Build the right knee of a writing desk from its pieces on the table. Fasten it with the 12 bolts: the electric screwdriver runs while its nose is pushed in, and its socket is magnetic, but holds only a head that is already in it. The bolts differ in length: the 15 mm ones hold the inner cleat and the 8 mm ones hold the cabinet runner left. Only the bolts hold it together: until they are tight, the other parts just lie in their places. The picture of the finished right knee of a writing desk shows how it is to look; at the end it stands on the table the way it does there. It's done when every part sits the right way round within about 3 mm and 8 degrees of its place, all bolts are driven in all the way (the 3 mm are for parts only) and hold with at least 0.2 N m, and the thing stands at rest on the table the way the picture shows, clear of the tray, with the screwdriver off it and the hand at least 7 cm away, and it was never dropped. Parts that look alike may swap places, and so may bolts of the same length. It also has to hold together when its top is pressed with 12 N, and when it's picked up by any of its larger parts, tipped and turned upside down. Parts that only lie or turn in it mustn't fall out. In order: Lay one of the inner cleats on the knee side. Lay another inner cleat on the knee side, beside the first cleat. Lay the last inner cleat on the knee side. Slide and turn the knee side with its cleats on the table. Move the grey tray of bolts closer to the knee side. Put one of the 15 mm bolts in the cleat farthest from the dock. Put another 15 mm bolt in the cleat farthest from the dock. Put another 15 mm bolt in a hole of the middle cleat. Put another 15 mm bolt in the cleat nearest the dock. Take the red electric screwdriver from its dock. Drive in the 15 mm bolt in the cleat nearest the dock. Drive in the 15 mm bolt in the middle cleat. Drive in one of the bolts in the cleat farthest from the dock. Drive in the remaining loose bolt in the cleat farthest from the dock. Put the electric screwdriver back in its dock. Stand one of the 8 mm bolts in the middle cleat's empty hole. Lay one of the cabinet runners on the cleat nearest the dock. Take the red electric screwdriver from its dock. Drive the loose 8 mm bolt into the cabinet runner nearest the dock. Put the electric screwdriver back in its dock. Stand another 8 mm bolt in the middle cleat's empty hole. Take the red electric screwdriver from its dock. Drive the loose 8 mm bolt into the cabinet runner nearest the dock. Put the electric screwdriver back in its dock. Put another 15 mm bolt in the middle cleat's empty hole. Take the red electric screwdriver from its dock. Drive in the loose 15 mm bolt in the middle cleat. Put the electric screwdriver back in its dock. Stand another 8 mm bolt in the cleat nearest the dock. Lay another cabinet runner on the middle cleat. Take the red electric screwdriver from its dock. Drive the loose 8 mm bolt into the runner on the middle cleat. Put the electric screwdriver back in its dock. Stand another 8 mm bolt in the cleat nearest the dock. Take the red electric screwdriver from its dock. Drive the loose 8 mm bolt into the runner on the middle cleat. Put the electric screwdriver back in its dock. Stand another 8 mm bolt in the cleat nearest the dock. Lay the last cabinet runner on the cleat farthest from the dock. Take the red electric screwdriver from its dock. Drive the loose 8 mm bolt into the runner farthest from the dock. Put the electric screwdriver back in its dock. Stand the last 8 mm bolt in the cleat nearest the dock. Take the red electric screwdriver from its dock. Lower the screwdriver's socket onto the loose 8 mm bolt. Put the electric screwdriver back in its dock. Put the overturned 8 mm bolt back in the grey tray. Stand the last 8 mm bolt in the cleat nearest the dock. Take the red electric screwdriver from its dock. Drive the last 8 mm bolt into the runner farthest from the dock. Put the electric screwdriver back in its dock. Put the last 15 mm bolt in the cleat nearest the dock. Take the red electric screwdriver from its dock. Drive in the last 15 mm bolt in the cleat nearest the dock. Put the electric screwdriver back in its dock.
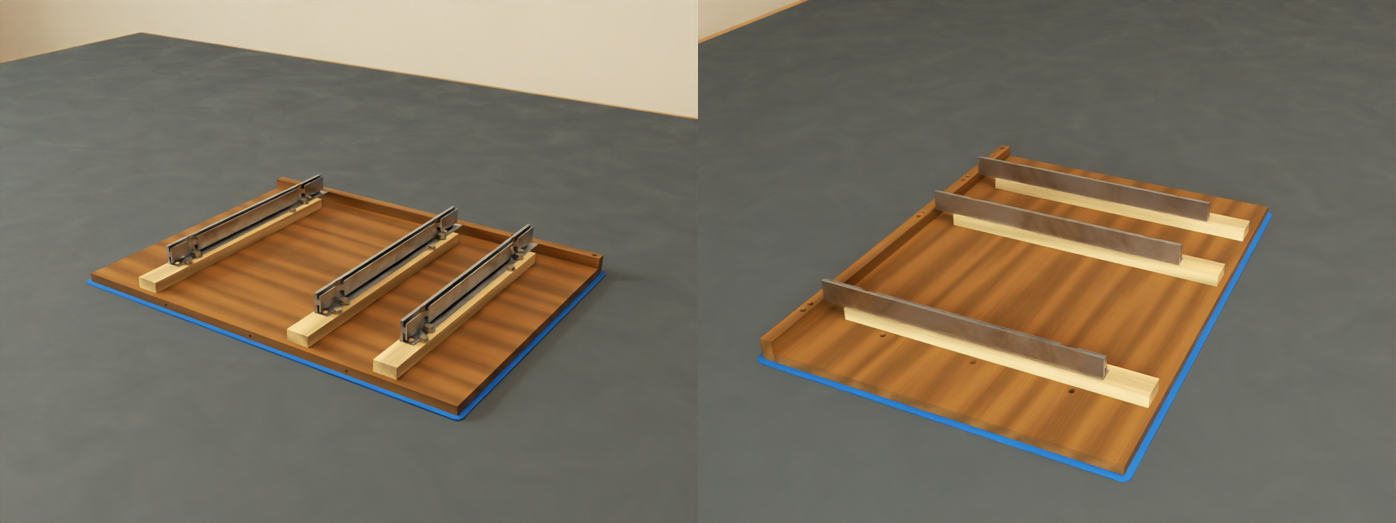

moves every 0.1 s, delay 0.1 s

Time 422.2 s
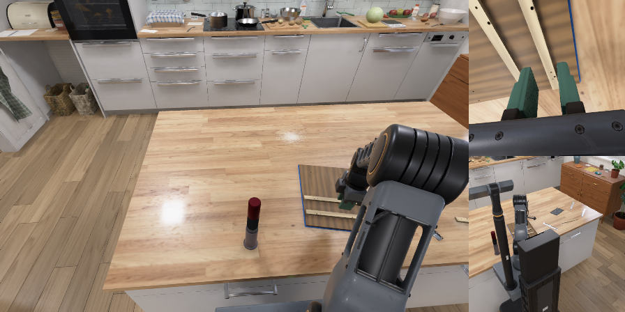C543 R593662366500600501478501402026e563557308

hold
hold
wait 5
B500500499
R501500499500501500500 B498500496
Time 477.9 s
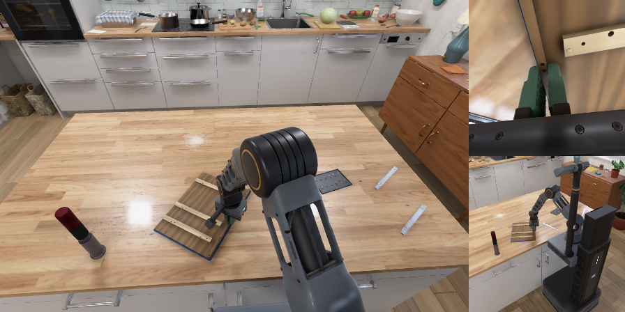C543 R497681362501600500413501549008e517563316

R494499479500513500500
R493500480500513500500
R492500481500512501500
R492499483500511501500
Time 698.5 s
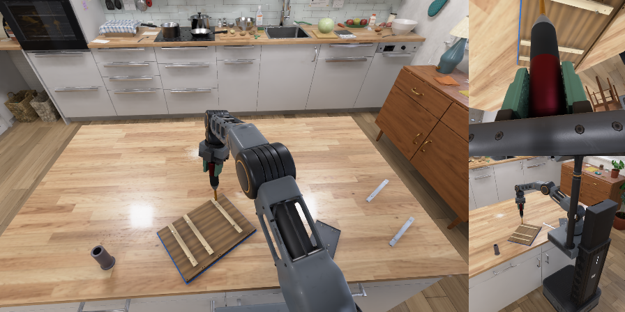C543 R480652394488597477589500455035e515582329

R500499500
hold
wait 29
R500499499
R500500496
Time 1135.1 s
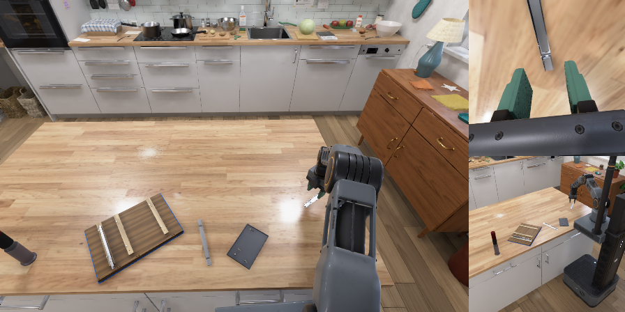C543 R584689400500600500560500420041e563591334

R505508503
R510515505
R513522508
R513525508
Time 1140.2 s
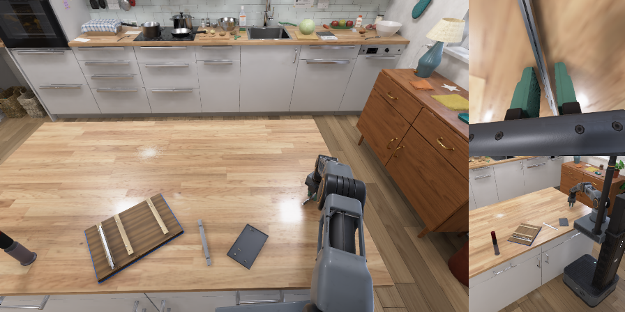C543 R588706407500600500560500420018e565613337

hold
hold
hold
hold
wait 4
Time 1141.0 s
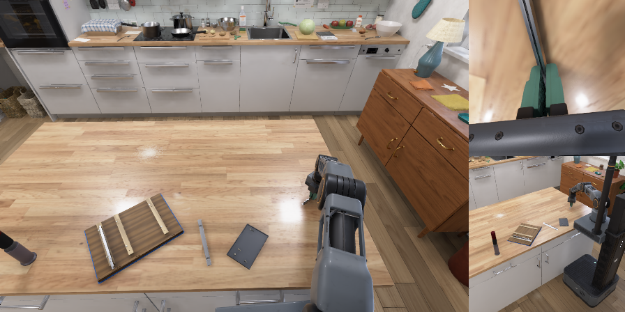C543 R588705407500600500560500420004e565613337

hold
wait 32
R500493500
R499484499
R493476496500499500500
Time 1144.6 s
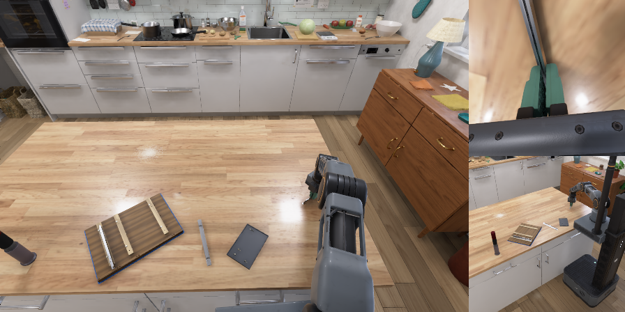C543 R588703407500600500560500420004e565612337

R484474491500498500500
R472477486500496500500
R463483482500494500500
R458487480500492500500
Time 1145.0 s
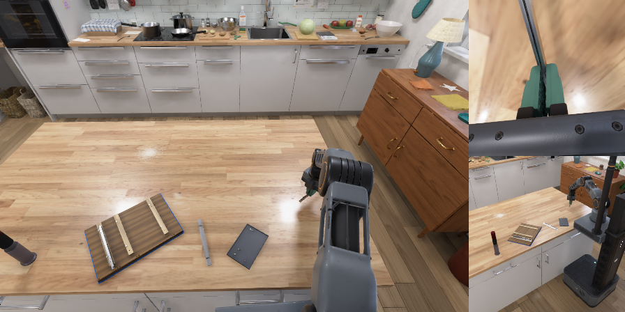C543 R579694402500600500564500423004e561597336

R456488479500490500500
R456490480499489500500
R457492482499489500500
R457493482500488501500
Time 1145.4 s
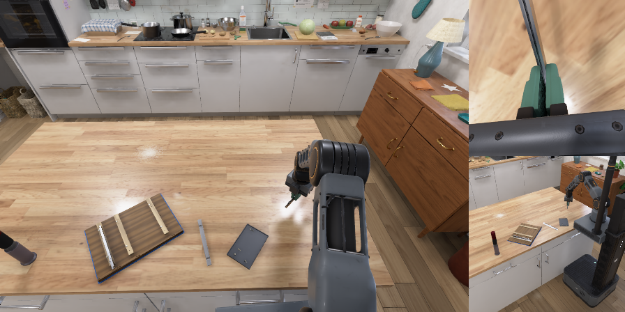C543 R560689393500600500574500433004e552582333

R456493481500488501500
R457493480500489500500
R458493480499490500500
R460493481499492500500
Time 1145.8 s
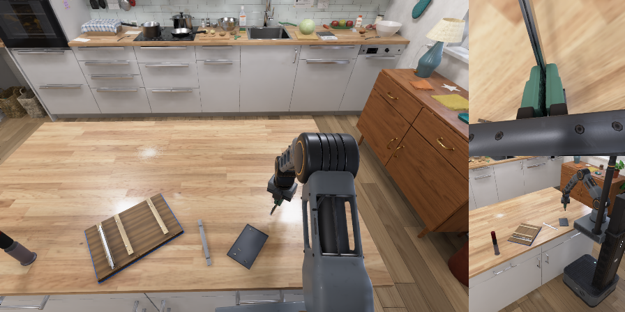C543 R542686385500600501585500447004e542574329

R463493483500494500500
R471494487500496501500
R480495491
R490498496
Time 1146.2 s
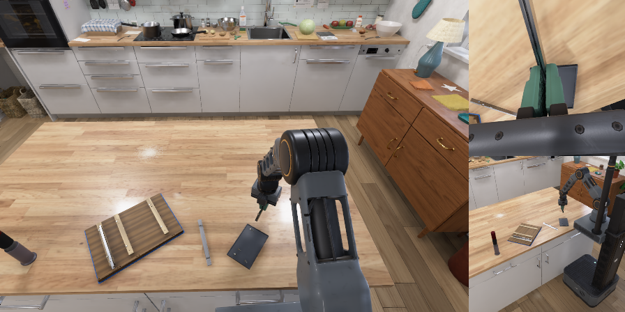C543 R528683378500600500589500454004e534568325

R497499499500500500500
hold
hold
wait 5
R499500500 B498500504
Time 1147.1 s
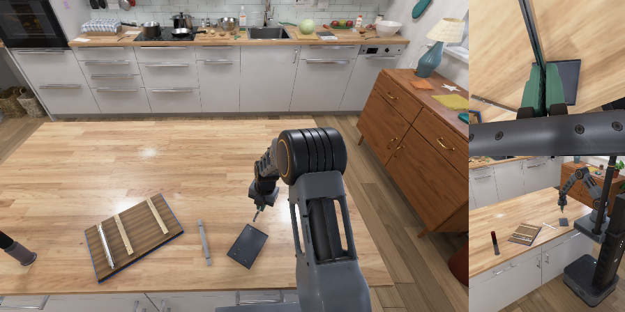C543 R526683377500600500589500454004e532568324

R496500500500499500500 B495500511
R491499499500498500500 B492500519
R487499498500497500500 B489500526
R485499497500497500500 B485500532
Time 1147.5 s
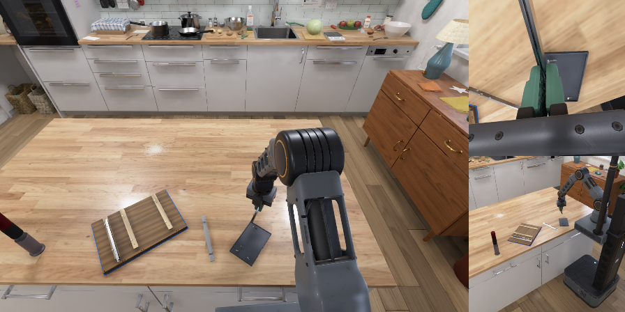C543 R523683377500600500590500456004e532568324

R486499497500497500500 B482499539
R486499497501497500500 B479499545
R486500498501497500500 B476499550
R488500498500497500500 B474499555
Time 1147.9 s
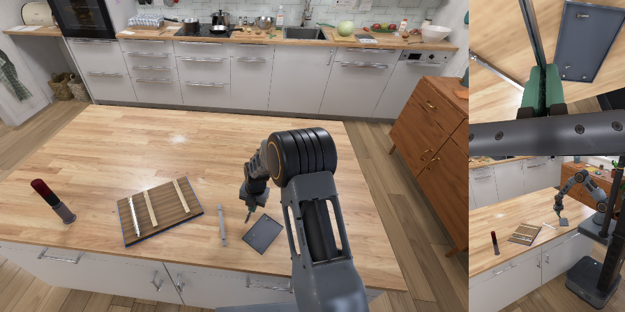C543 R517683376500600500592500460004e529568324

R489499497500498500500 B472498561
R489499497500498500500 B469498566
R489500497500497500500 B467498570
R491500497 B465498573
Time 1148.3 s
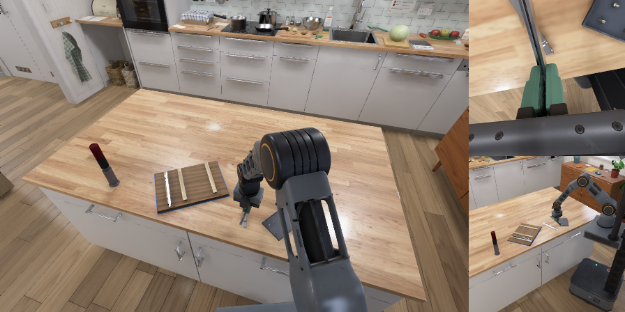C543 R512683375500600500593500464004e527568325

R492500498500498500500 B464497577
R493499498 B463497579
R494499499500499500500 B462497581
R496499499 B461497581
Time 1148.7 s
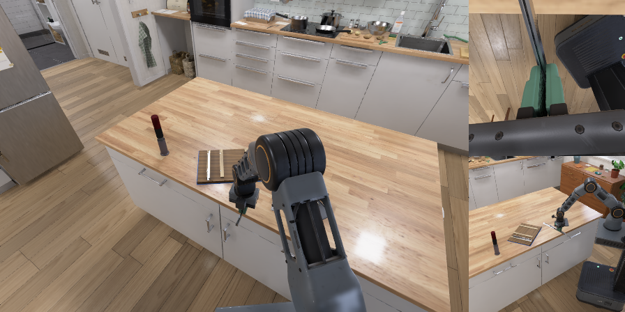C543 R508683374500600500594500466004e525568325

R497499499500499500500 B461497583
R498500499 B461496583
R499500499 B461496584
B461497581
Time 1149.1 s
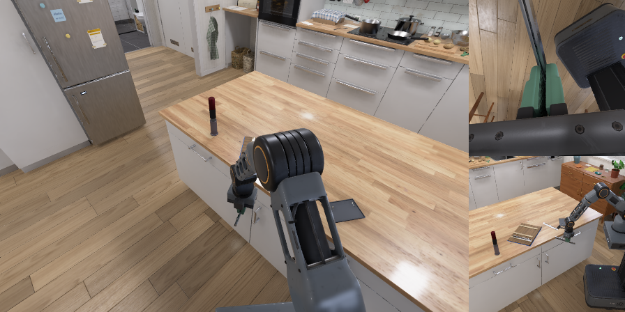C543 R507683374500600500595500467004e525568325

R503500501 B462497578
R504500501 B463497578
R503500501 B464497577
R504499501500501500500 B466497572
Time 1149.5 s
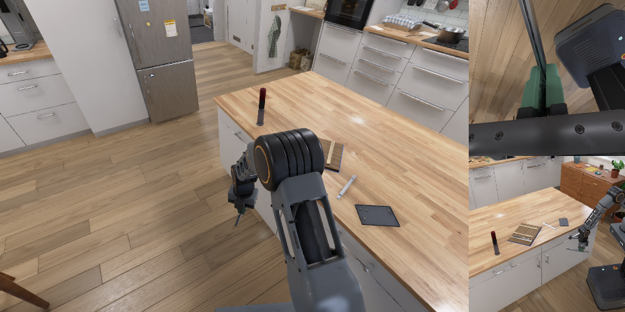C543 R508683374500600500595500467004e525568325

R507499502500502501500 B467497569
R508499502 B469497563
R510500502500502500500 B472498558
R511500503500503500500 B475498552
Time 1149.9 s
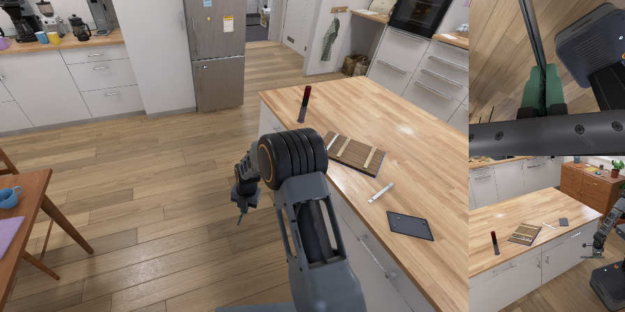C543 R510683375499600500594501466004e524568322

R511500503 B477498548
R511500502501502500500 B480498542
R512500503500503499500 B482498537
R512500503500503500500 B486499530
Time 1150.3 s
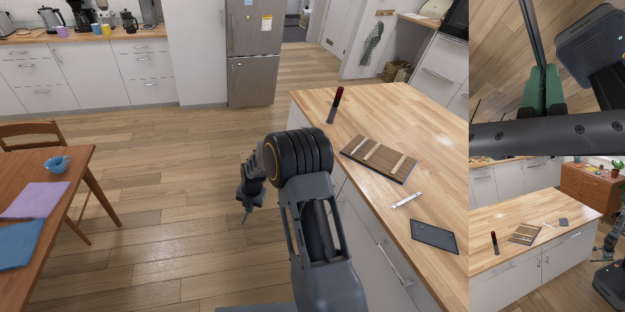C543 R515683376499600500592501462004e527568324

R512500502500502500500 B489499523
R514500503500503500500 B492499517
R513500502500503500500 B496499512
R513500502500503500500
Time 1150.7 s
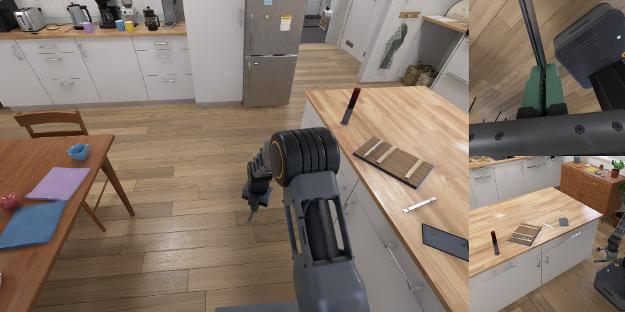C543 R521683377500600500591500458004e529568324

R512500503500502500500 B507499503
R509499501500502500500 B518499503
R504500502 B529499505
R498501502 B538500510
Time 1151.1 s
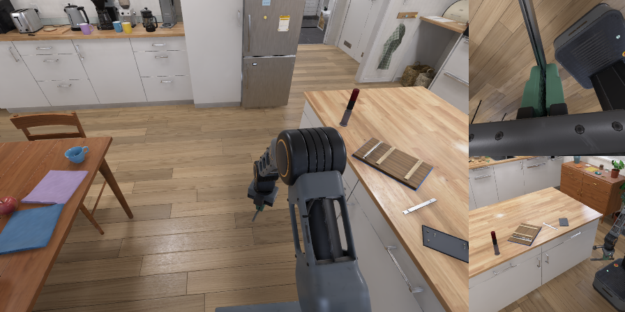C543 R525683377499600500589501455004e532568322

R495500500500499499500 B547500511
R496500500 B555500509
R499501501 B560501507
B565501508
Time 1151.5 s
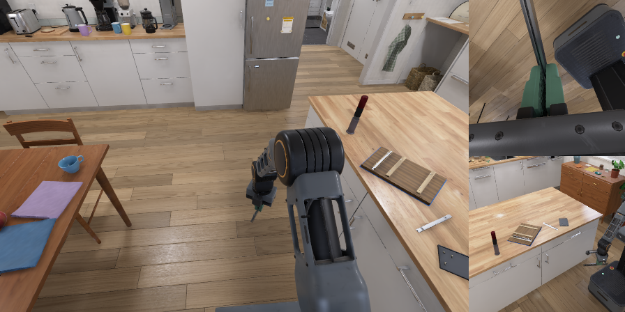C543 R524683377500600500590500455004e531568324

B566501507
R501499500 B567501505
R502500500 B565502505
B560502504
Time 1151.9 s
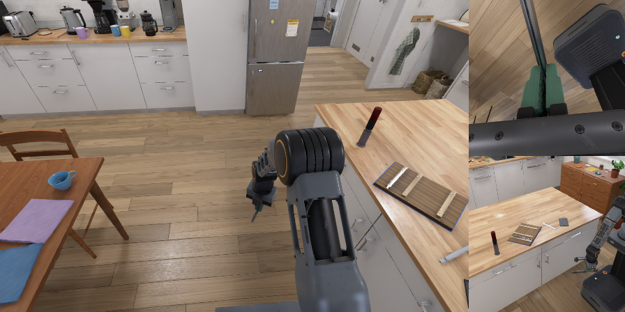C543 R524683377500600500590500456004e531568320

R501499499500501500500 B555502502
R503499501 B548501500
B539501499
R502499499 B529501499
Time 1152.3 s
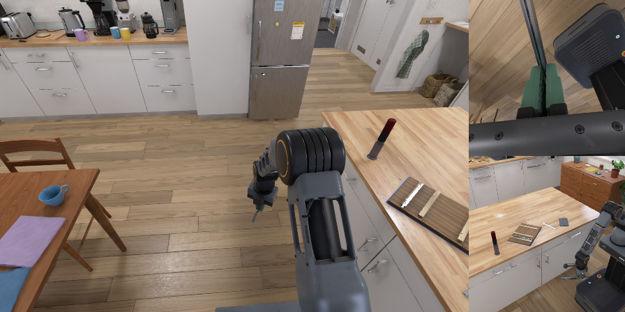C543 R525683377500600500589500455004e532568321

B519501499
R501499499501501500500 B509501498
hold
R501499499
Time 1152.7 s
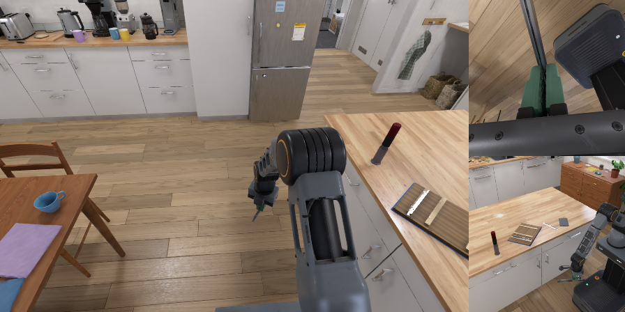C543 R526683377500600500589500454004e532568323

hold
hold
hold
R499499500
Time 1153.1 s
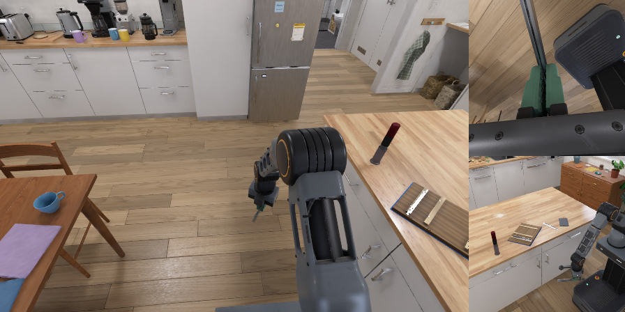C543 R526683377500600500589500454004e532568324

R499500500
R499500500
hold
B500500500
hold
B508500500
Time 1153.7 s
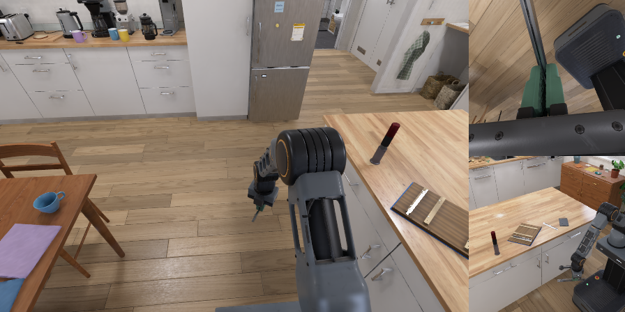C543 R525683377500600500589500454004e532568324

B521500500
B530500499
R502501502 B528500496
R503499499 B515500496
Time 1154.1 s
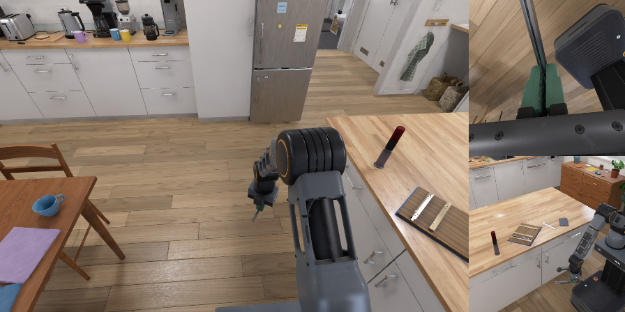C543 R525683377500600500589500454004e532568323

R503499499500501500500 B505500494
R503498498 B503500493
R505500501500501500500 B506500487
R509501502500502500500 B509500479
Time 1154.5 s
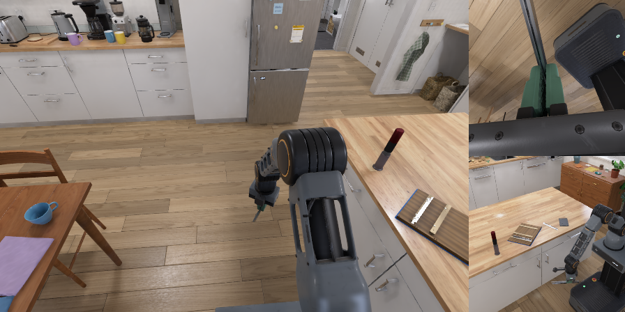C543 R526683378500600500588500453004e532568324

R513500501500503500500 B512499471
R514499501500503500500 B514499464
R514500502500503500500 B516499458
R513500501500503500500 B519499453
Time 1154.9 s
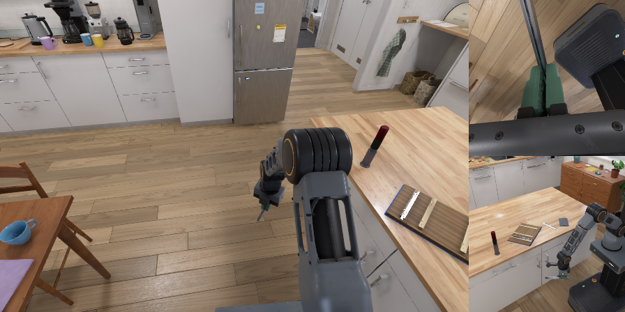C543 R531683378500600500587500450004e535568324

R512500501500503500500 B522499447
R512499501500503500500 B524498441
R512499501500502500500 B526498435
R511500500501502500500 B527498432
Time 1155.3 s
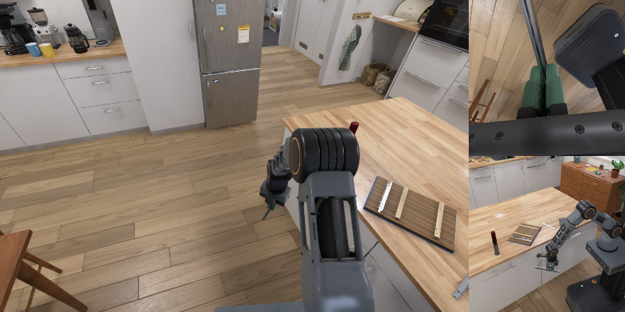C543 R537683378500600500584500446004e538568324

R509500500500502500500 B529498429
R508500500500502500500 B531497424
R508500500500502500500 B532497422
R507500500 B532497421
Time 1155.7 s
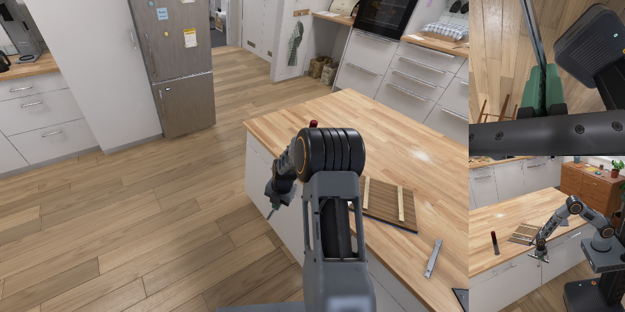C543 R541683378500600500583500444004e540568324

R504499499500501500500 B534497419
R504500500500501500500 B535497418
B534497418
R502499500 B534497416
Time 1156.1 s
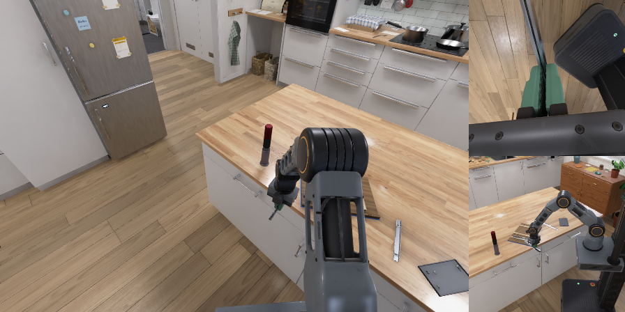C543 R543683378500600500582500442004e542568324

R502500500500501500500 B534497417
B535497417
R500500500500500500500 B534497419
R498499500 B533497421
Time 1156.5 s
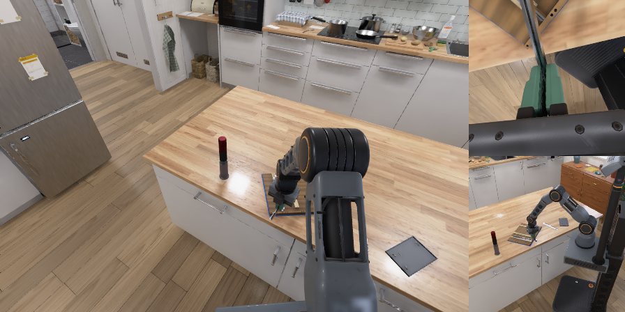C543 R544683378500600500581500441004e542568324

R497499500500499500500 B532497424
R496500500 B531497426
R496500500500499500500 B529497430
R495499499501498500500 B528497433
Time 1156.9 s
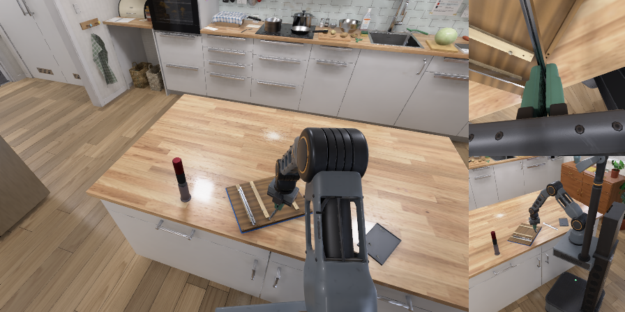C543 R543683378500600500582500442004e541568324

R493499500 B526497438
R492500500500498500500 B524498443
R491500499500498500500 B522498448
R490500500500498500500 B520498452
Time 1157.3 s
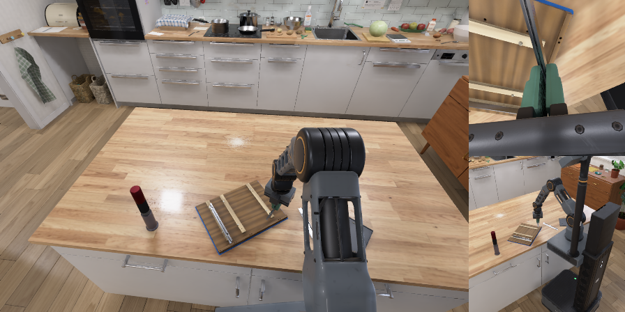C543 R540683378500600500583500444004e540568324

R491499500500498500500 B518498457
R490499499500497500500 B515498465
R489499499500497500500 B512499470
R488500499500497500500 B510499477
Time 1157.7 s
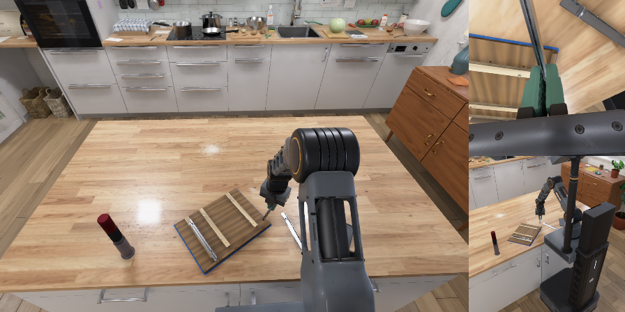C543 R536683378500600500585500447004e538568325

R488500499 B507499481
R489500500500498500500 B504499487
R488499499500497500500
R489499498500497500500
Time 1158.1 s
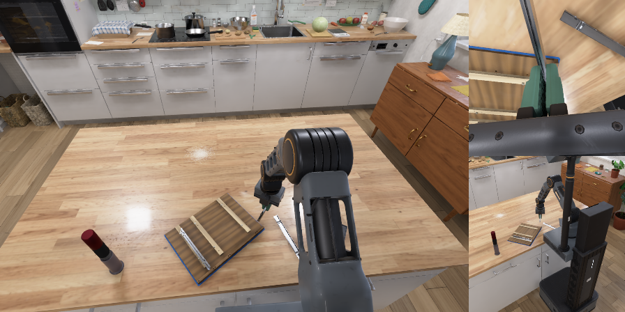C543 R530683378500600500587500450004e535568324

R491499499500498500500
R495500500
R498500500
R499500500
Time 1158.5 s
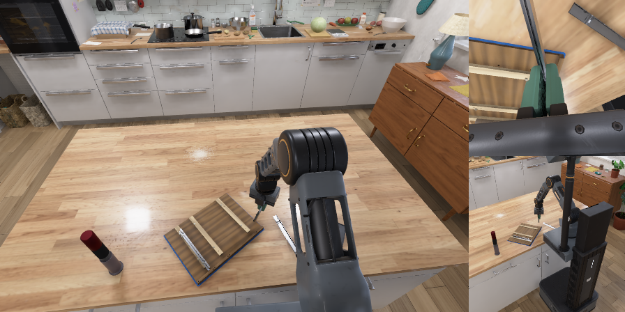C543 R527683378500600500588500453004e533568324

R499499500501499500500
R499499500
R499500499
R499500499
